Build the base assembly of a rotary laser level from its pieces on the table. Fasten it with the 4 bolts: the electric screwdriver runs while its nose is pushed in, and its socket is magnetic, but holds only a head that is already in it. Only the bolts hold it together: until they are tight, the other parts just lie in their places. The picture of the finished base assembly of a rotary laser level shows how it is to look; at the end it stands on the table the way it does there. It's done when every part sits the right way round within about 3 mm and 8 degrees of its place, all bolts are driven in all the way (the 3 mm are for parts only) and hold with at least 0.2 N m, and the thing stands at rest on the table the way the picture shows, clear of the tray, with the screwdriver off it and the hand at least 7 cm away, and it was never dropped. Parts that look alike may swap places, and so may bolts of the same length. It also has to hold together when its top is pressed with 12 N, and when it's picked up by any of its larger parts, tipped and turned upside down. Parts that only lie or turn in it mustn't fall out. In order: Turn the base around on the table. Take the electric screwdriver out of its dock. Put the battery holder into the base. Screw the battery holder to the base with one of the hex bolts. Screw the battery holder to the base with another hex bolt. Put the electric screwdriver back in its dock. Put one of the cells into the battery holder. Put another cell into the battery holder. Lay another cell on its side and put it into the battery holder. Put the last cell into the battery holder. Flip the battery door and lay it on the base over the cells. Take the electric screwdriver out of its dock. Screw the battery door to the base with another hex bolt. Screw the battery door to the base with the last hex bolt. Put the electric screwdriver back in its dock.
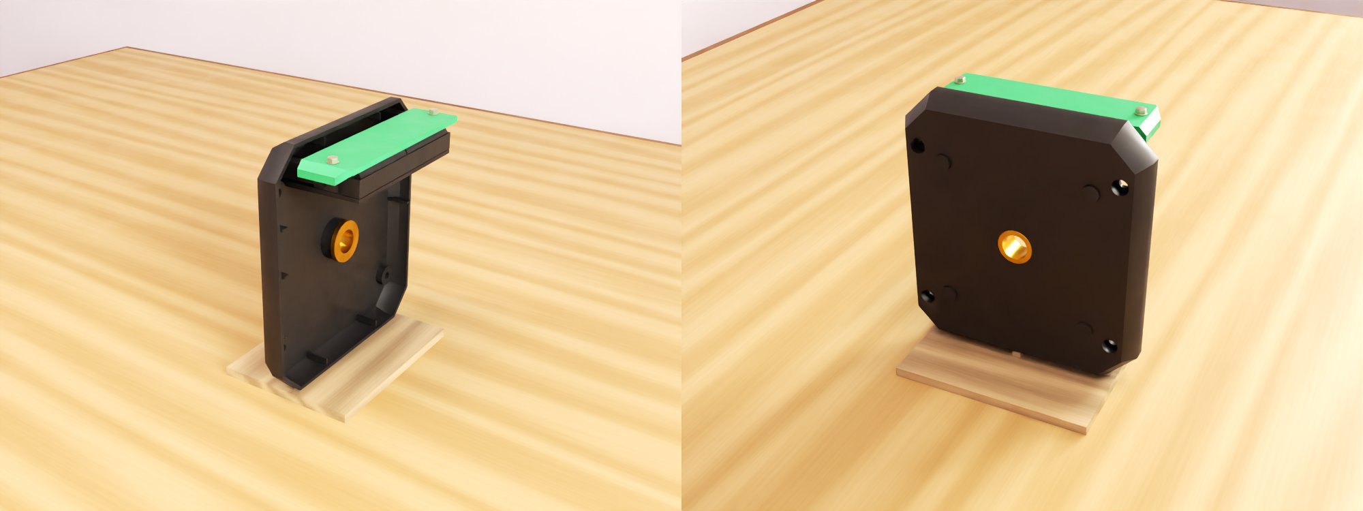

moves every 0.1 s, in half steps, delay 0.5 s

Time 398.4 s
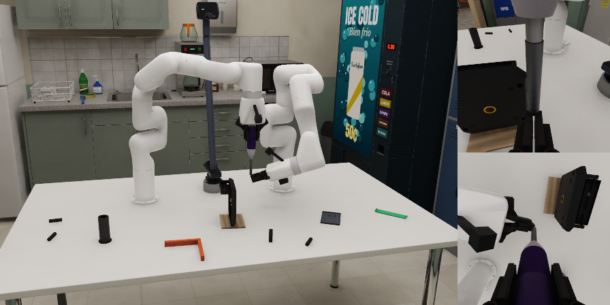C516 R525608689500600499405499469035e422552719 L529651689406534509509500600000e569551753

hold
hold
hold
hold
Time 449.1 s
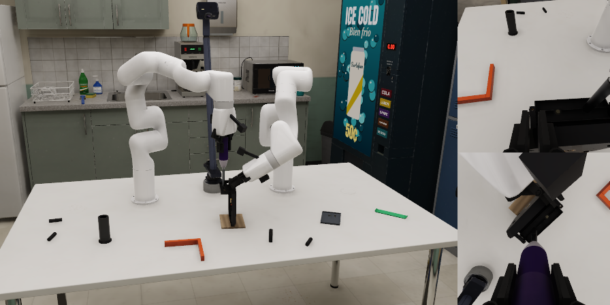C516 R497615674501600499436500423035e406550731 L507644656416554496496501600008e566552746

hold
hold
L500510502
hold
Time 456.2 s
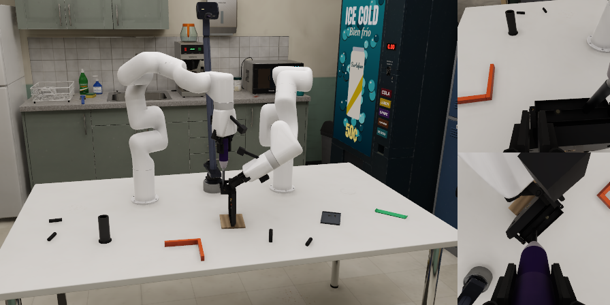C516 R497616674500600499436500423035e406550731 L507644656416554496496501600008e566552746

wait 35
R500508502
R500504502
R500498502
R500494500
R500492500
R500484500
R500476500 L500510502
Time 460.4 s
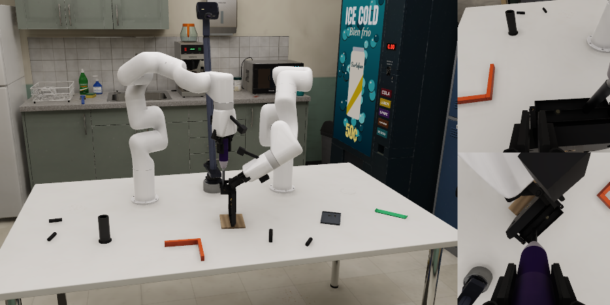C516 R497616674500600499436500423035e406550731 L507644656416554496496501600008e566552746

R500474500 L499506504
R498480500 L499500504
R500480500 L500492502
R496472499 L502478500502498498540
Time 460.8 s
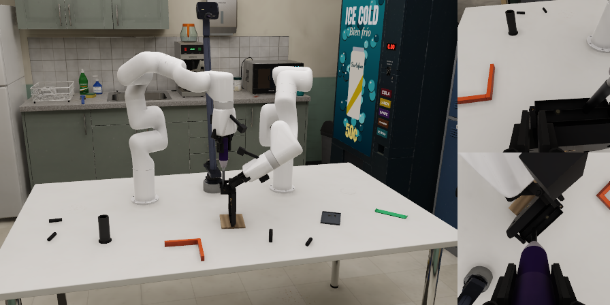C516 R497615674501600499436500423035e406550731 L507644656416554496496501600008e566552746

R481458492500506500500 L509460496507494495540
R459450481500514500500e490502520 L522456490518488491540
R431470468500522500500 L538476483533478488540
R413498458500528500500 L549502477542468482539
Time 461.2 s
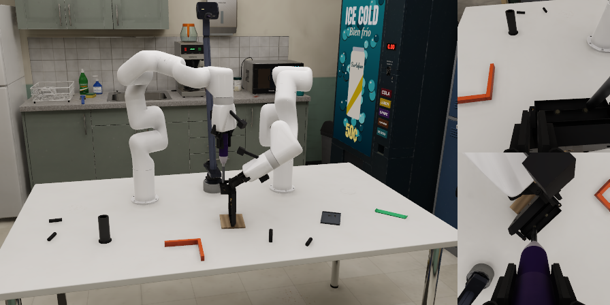C516 R497610674501600499436500423035e406550731 L507644656416554496496500600008e566552746

R402510452502532500500 L552516474545464480500
R405508454502532500500 L550520473545462480500
R403510454500532500500 L556530477545458480500
R403512454500530500500 L555532479539458479500
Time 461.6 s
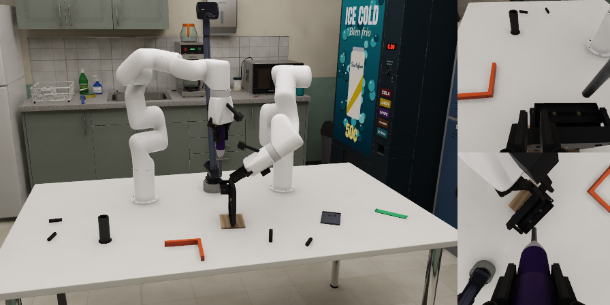C516 R491602671501600499431500428035e404551735 L510637655419558496489491599022e565551751

R399512455500532502500 L556534477539456479500
R397516457500532502500 L554532474539454479500
R402514460500532500500 L552532476535454478500
R400512457500532500500 L550532475533452478500
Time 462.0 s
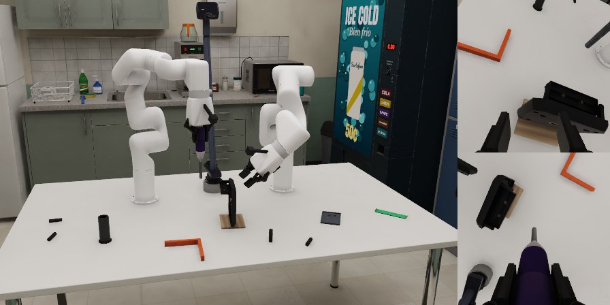C516 R472603662501600500417501444035e400552741 L520640650428569497462465586053e566552748

R398510457500532500500 L552534476531450480500
R398512457500532502500 L556534477529448479500
R401512455500532502500 L558534477527448479500
R407512457500530500500 L551530478525448478500
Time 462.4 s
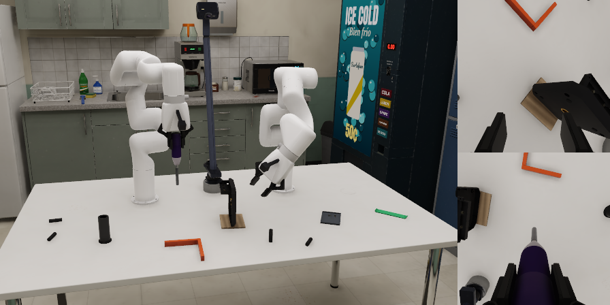C516 R448607652501600500405501468035e398553746 L534648644442581498429451550056e568554742

R403512454500532500500 L553532478523446478500
R401514455500532500500 L554532476519444477500
R402512458500530502500 L555532479517444477500
R410510461500528502500 L553532478515444478500
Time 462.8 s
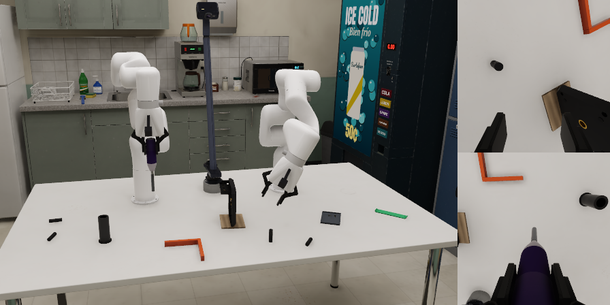C516 R428610643501600500401501489035e399553746 L544654640455589498412455513056e569555738

R419512465500526500500 L556532477513442478500
R437518471500522500500 L556532477511442478500
R463528482 L550528473509444477500
R487534493500504502500 L546530477506448479500
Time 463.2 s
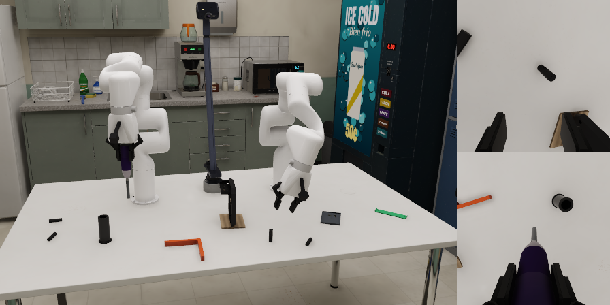C516 R407613634501600500401501513035e401552741 L556661635470595499409471469056e569558732

R498520500 L537534481503458484500e481520472
L527540487500468488500
L512542492500482492500
L505538497
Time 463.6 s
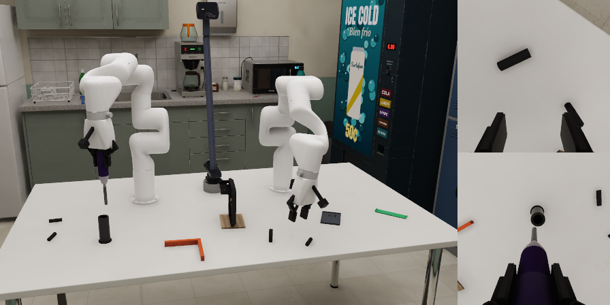C516 R388617626500600500406500534035e402550731 L570669629488599500432492427056e568562724

R502498500500500498500 L502522498
hold
L498498500
R500498500
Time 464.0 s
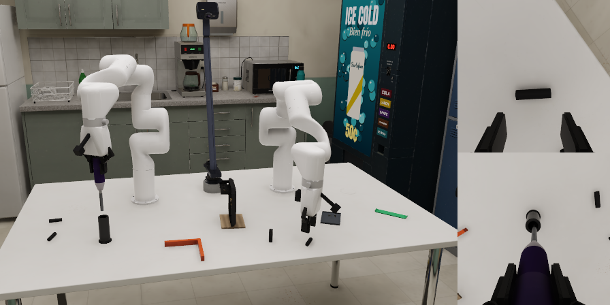C516 R387621626500600500406500534035e402550731 L577676626499600500454500411056e565566719

hold
hold
hold
hold
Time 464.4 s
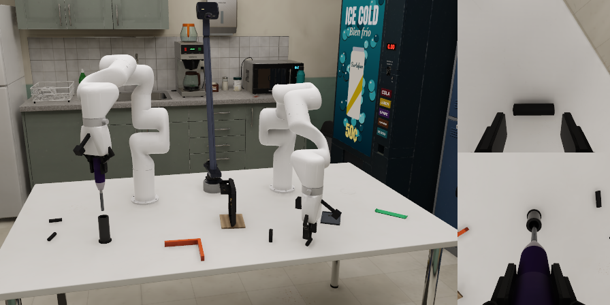C516 R387621626500600500406500534035e402550731 L577681625500600500456500410056e564568716

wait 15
R500500500
R500516498
R501538496
R500556498
R500560500
R500564500
R500562500
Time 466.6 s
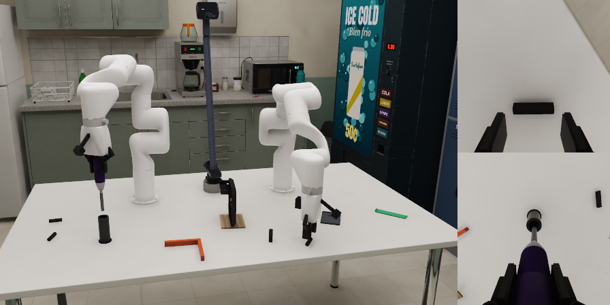C516 R387622626500600500406500534035e402550731 L577681625500600500456500410056e564568717

R500554498
R500550500
R500534502
R500524502
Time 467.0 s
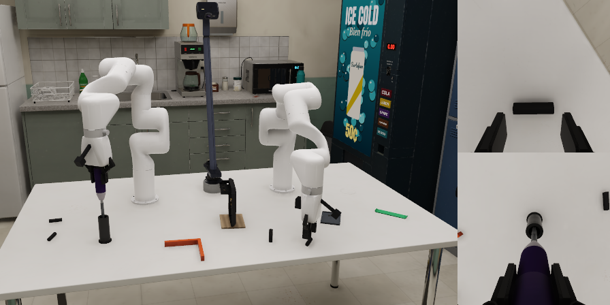C516 R388633625500600500406500534035e402550729 L577681625500600500456500410056e564568717

R500512500
R500508500
R500504500
hold
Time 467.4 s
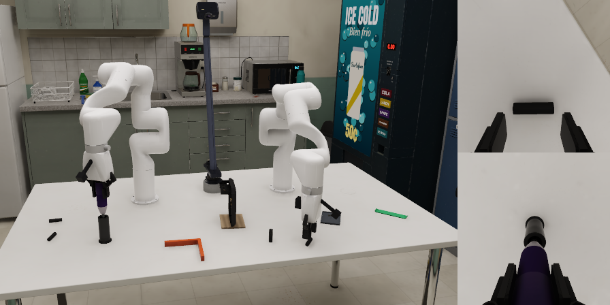C516 R388645625500600500406500534035e402550725 L577681625500600500456500410056e564568717

R500500498
hold
hold
hold
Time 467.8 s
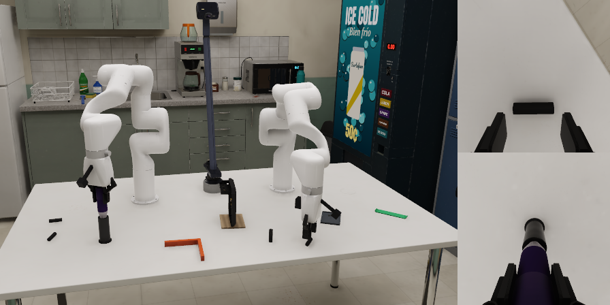C516 R388650625500600500406500534035e403550724 L577681625500600500456500410056e564568717

hold
R500500498
hold
hold
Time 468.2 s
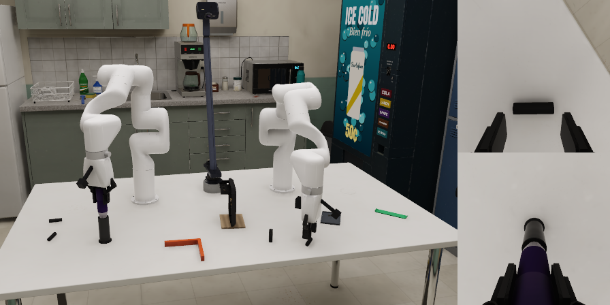C516 R388650625500600501406500534035e403550723 L577681625500600500456500410056e564568717

hold
R500500498498500502525
R500502498
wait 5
R500486502
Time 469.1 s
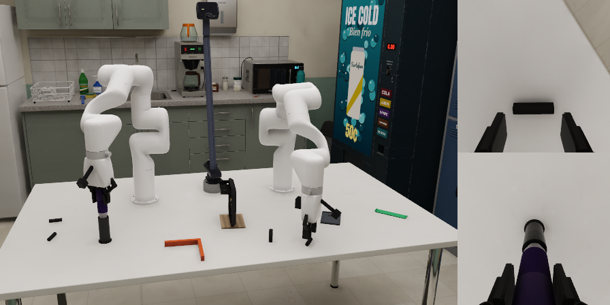C516 R388650625500600500406500534045e403550723 L577681625500600500456500410056e564568717

R500466502
R500448500
R502444502
R502446500
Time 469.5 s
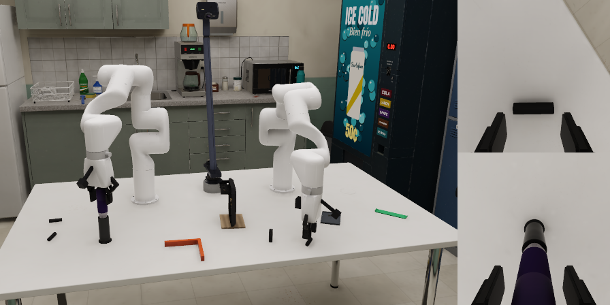C516 R388650625500600500406500534061e403550724 L577681625500600500456500410056e564568717

R502454500
R502470502502500500500
R500486500
hold
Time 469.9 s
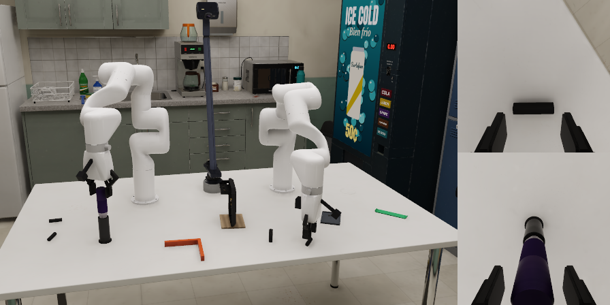C516 R388641625500600499406500534061e402550728 L577681625500600500456500410056e564568717

R500500500
hold
hold
hold
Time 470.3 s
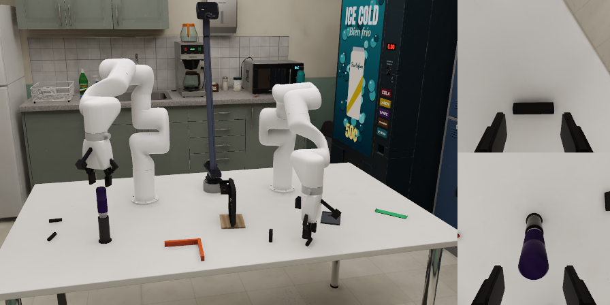C516 R388634626499600500406500534061e402550730 L577681625500600500456500410056e564568717

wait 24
R500500500500500500496
R492490500500490500500
R480478500500478500500
R463478501500464500500
R452492505500448500500
R442500507500440500500
R436500505500434500500
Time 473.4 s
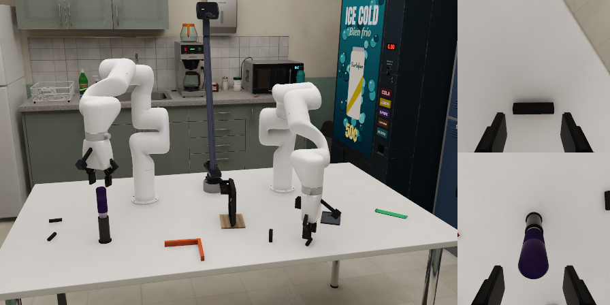C516 R388634626499600500406499533061e402550730 L577681625500600500456500410056e564568717

R434508505500432500500
R434520505500432500500
R436540505500434500500
R436562505500434500500
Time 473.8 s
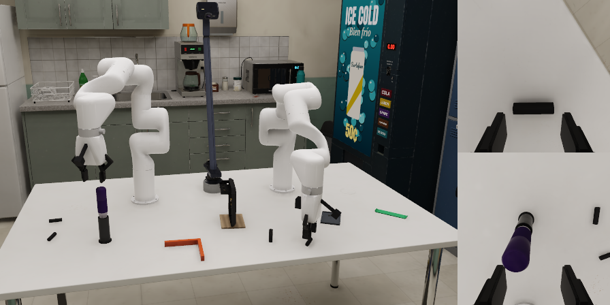C516 R381631626500600500400500508057e401550730 L577681625500600500456500410056e564568717

R439578508500438502500
R445582507500442502500
R445590507500442500500
R448592506500442500500
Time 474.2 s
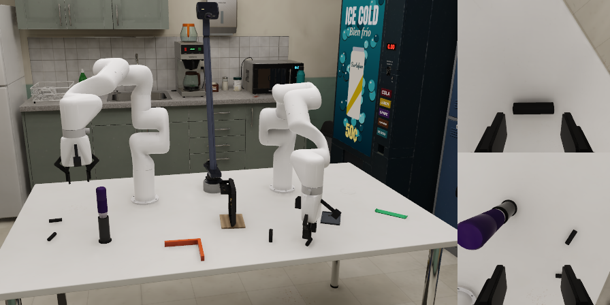C516 R365633627500600500412500453057e400550725 L577681625500600500456500410056e564568717

R448586504498444502500
R454578505498448502500
R462572505498458500500
R473568503498470500500
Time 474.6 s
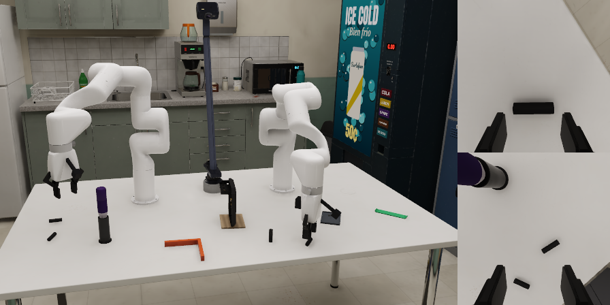C516 R352650629500600501443501418057e400551714 L577681625500600500456500410056e564568717

R486554499498484502500
R496546499500494502500
R502528498
hold
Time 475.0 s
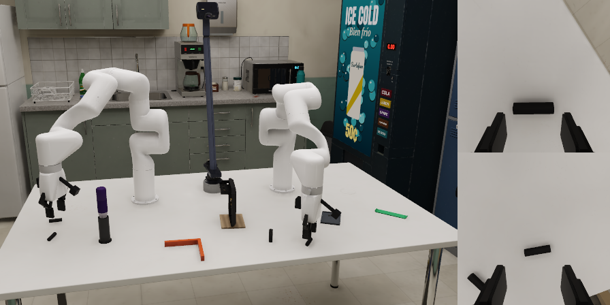C516 R342666630500600500476500403057e399554703 L577681625500600500456500410056e564568717

R498500500
hold
hold
hold
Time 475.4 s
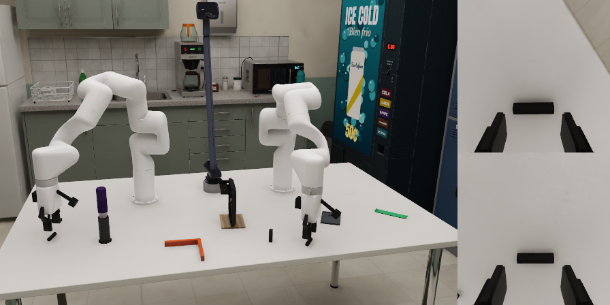C516 R339679630500600500491500400057e397558694 L577681625500600500456500410056e564568717

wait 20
R498504500500500492500
R496508499497500483500
R492512500498500477500
R492514498497500475500
R492512498497500475500
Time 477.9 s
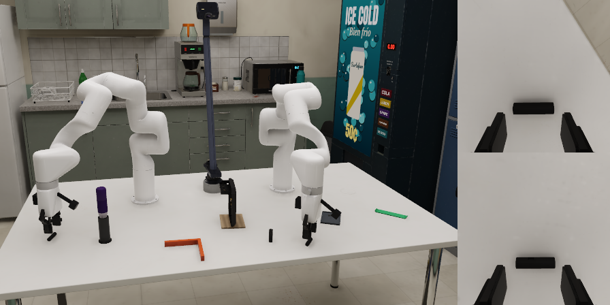C516 R339680630500600500491500400057e397558693 L577681625500600500456500410056e564568717

R494510499498500477500
R498514498499500485500
R500518502500500492500
R502514502499500496500
